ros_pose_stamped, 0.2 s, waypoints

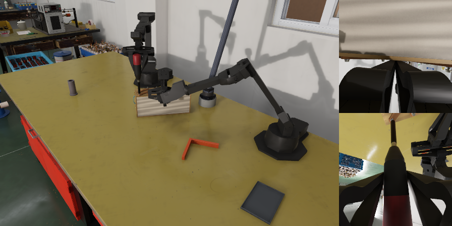R 379 -134 267, 51 54 -67, -72 69 1, 36. L 271 -75 135, -58 -75 -31, 79 -61 -1, 0. Camera 1002 781 664, -58 -64 -50, -74 67 1
right_pose: {position: {x: 0.3788, y: -0.1345, z: 0.2667}, orientation: {x: -0.356, y: 0.841, z: 0.163, w: 0.373}}
right_gripper: {position: 0.0358}
left_pose: {position: {x: 0.2712, y: -0.0749, z: 0.1346}, orientation: {x: 0.727, y: 0.359, z: -0.527, w: 0.255}}
left_gripper: {position: 0.0000}

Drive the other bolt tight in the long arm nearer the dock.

right_pose: {position: {x: 0.3799, y: -0.1342, z: 0.2706}, orientation: {x: -0.357, y: 0.842, z: 0.161, w: 0.372}}
right_gripper: {position: 0.0258}
left_pose: {position: {x: 0.2712, y: -0.0749, z: 0.1346}, orientation: {x: 0.727, y: 0.360, z: -0.527, w: 0.255}}
